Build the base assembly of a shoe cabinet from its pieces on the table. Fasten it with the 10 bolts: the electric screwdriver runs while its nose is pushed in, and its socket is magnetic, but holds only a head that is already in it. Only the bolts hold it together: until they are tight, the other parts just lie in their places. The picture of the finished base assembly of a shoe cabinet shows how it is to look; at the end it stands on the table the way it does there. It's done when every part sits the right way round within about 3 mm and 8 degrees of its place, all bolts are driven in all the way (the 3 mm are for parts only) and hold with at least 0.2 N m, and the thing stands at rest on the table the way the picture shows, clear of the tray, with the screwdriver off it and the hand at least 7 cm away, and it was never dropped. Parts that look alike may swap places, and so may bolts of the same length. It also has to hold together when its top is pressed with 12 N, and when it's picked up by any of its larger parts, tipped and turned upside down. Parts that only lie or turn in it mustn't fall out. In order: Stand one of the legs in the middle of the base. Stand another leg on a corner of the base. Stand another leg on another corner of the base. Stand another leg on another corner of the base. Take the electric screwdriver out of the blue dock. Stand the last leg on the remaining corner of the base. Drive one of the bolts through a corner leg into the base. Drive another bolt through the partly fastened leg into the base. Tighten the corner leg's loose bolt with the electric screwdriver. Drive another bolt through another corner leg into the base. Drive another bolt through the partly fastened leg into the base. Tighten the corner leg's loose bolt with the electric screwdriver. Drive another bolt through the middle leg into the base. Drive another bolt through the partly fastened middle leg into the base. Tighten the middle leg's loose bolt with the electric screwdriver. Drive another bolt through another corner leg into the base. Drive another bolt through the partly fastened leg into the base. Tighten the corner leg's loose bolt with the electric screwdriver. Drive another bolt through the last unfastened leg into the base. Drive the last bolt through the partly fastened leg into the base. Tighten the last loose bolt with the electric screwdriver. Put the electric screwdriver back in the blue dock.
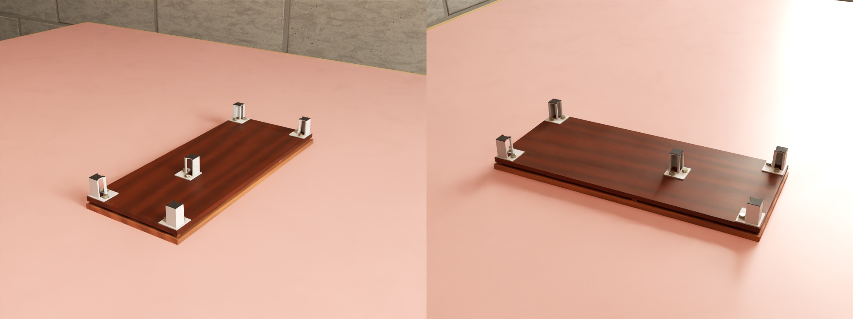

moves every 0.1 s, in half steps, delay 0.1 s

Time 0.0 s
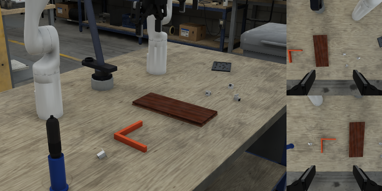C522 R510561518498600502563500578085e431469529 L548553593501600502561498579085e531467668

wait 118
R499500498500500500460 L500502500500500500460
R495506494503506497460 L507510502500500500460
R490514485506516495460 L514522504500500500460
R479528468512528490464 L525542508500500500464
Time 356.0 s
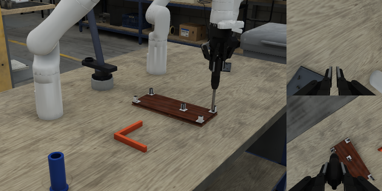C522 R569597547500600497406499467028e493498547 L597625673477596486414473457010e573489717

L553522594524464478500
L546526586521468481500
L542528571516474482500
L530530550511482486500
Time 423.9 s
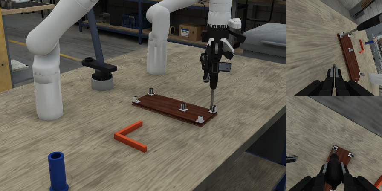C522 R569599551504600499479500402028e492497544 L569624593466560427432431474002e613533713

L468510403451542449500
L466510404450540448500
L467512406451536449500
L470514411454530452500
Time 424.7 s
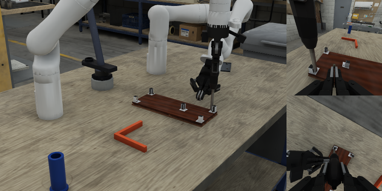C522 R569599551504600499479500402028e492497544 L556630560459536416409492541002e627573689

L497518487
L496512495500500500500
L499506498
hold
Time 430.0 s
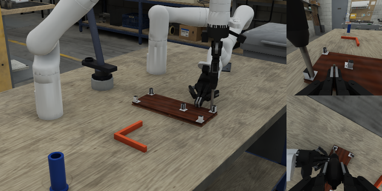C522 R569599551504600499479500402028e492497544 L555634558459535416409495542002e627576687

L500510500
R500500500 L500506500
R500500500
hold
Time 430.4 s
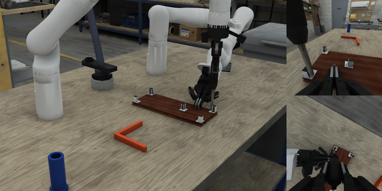C522 R569599551504600499479500402028e492497544 L555635558459535416409495542002e627578688

R499500498
hold
R502500499
R504500499
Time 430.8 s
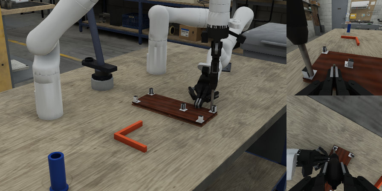C522 R569599551504600500479500402028e492497544 L555635558459535416409495542002e627578688

R504500502
R500500503
R497500503
R496500501
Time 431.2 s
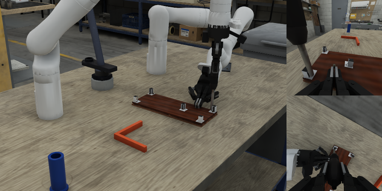C522 R569599551504600499479500402028e492497545 L555635558459535416409495542002e627578688

R497500497
R499500496
R500500497
R501502502
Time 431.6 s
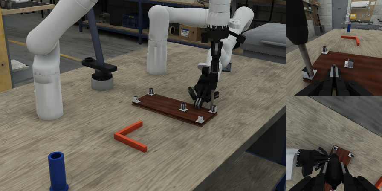C522 R569599551504600500479501402028e492497544 L555635558459535416409495542002e627578688

R501502502
hold
hold
hold
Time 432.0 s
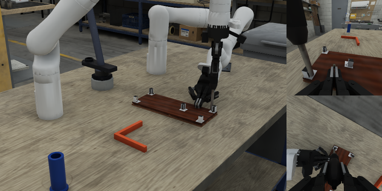C522 R569599551504600499479500402028e492497544 L555635558459535416409495542002e627578688

hold
R500504500
Le501488492
hold
hold
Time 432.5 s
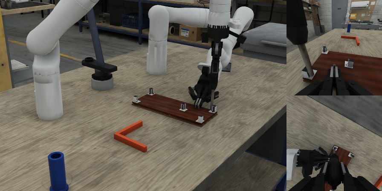C522 R569599551504600499479500402028e492497544 L555635558459535415409495542002e627577687

hold
R500508500
R500512500
R500512500
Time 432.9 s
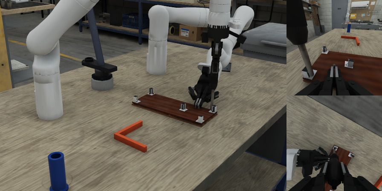C522 R569599551504600499479500402028e493498544 L555635558459535416409495542002e627576687

R500510500
R500510500
hold
hold
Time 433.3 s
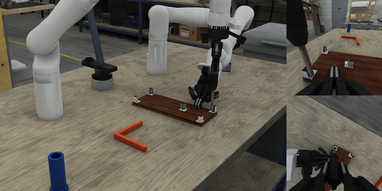C522 R569600551504600499479500402028e493498544 L555635558459535416409495542002e627576687

R500510500
hold
R500512500
hold
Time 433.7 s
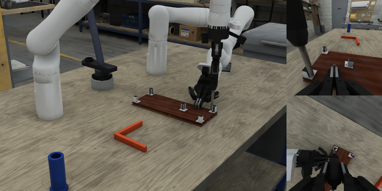C522 R569600551503600499479500402028e493498544 L555635558459535416409495542002e627576687

hold
hold
R500512500
hold
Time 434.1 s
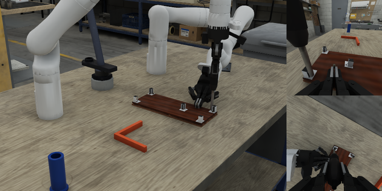C522 R569600551504600499479500402028e493498544 L555635558459535416409495542002e627576687

hold
hold
R500512500
hold
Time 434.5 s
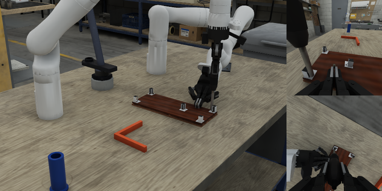C522 R569600551503600499479500402028e493498544 L555635558459535416409495542002e627576687

hold
R500512500
hold
hold
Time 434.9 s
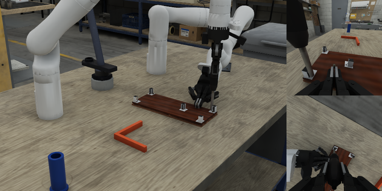C522 R569600551503600499479500402028e493498544 L555635558459535416409495542002e627576687

hold
hold
hold
hold
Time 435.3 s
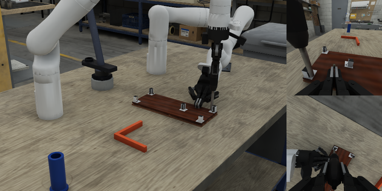C522 R569600551503600499479500402028e493498544 L555635558459535416409495542002e627576687

hold
hold
hold
hold
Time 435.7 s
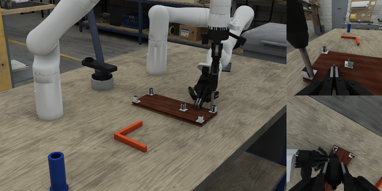C522 R569600551503600499480500402028e493498544 L555635558459535416409495542002e627576687

hold
hold
R500510500500500500500
hold
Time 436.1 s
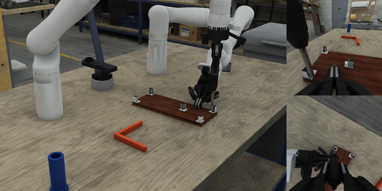C522 R569600551503600499479500402028e493498544 L555635558459535416409495542002e627576687

hold
hold
hold
hold
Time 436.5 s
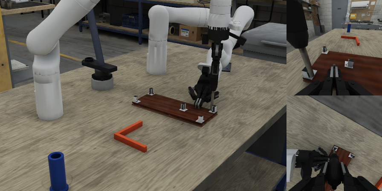C522 R569600551503600499480500402028e493498544 L555635558459535416409495542002e627576687

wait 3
R500504500
R500496500
R500490500
R500488500
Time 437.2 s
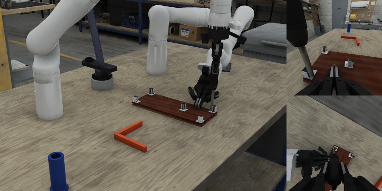C522 R569600551503600499480500402028e493498544 L555635558459535416409495542002e627576687

R498484501
R497482503
R493488498
R487500490
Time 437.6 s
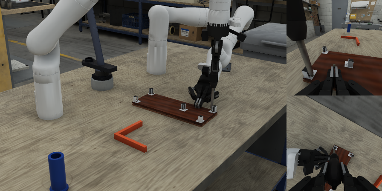C522 R568598551503600499480500402028e492497544 L555635558459535416409495542002e627576687

R491500482
R500498477
R509500485
R515500490
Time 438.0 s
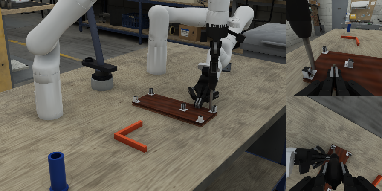C522 R568598547503600499480500402028e491496542 L555635558459535416409495542002e627576687

R513498497
hold
hold
hold
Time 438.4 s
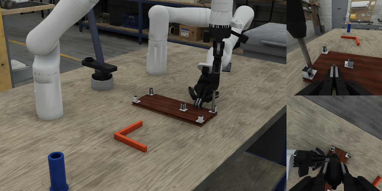C522 R569598547503600499480500402028e493498542 L555635558459535416409495542002e627576687

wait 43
R501500502
R501502502
R501504502
hold
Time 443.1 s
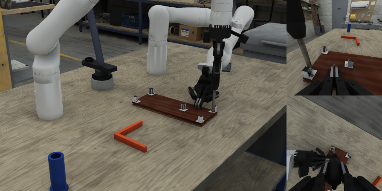C522 R569598547503600499480500402028e493498543 L555635558459535416409495542002e627576687

R500502500
R500502500
hold
R499500498
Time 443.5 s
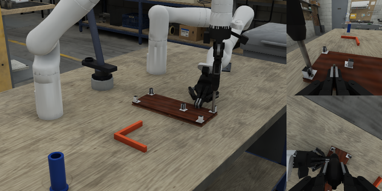C522 R569599547503600499480500402028e493498543 L555635558459535416409495542002e627576687

R500500497
R502500499
R501500502
R501500504
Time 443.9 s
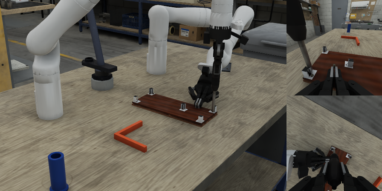C522 R570599547503600500480500402028e493498542 L555635558459535416409495542002e627576687

R498500504
R497500500
R497500497
R499500496
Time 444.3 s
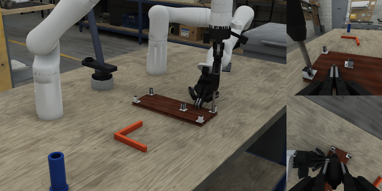C522 R569599547504600499480500402028e493498543 L555635558459535416409495542002e627576687

R503500497
R504500499
R503502500
R498504501
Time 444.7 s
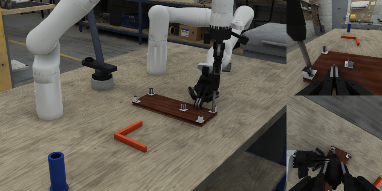C522 R570599547503600500480500402028e493499542 L555635558459535416409495542002e627576687

R498508501
R498512501
R500512500
hold
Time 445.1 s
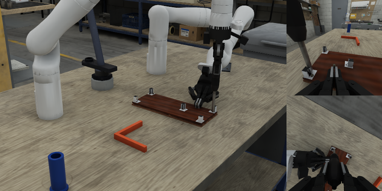C522 R569600547503600499480500402028e493498543 L555635558459535416409495542002e627576687

R500506500
R500512500
hold
R500510500
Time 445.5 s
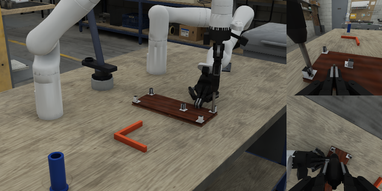C522 R570600547503600499480500402028e493499543 L555635558459535416409495542002e627576687

hold
R500510500
hold
hold
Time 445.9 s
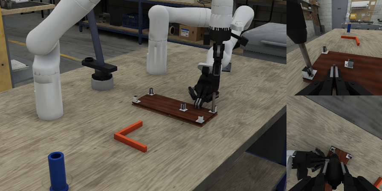C522 R570600547503600499480500402028e494499543 L555635558459535416409495542002e627576687

hold
R500512500
hold
hold
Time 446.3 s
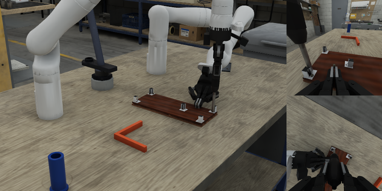C522 R570600547503600499480500402028e494499543 L555635558459535416409495542002e627576687

hold
hold
hold
hold
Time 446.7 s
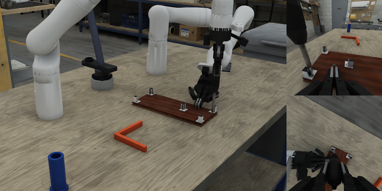C522 R570600547503600499480500402028e494499543 L555635558459535416409495542002e627576687

R497512500
hold
L500504500
R500510500
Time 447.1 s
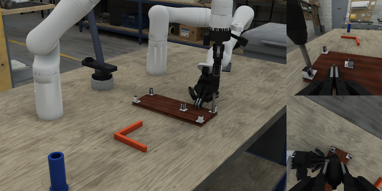C522 R569600547503600499480500402028e493498543 L555635558459535416409495542002e627576687

hold
hold
hold
hold
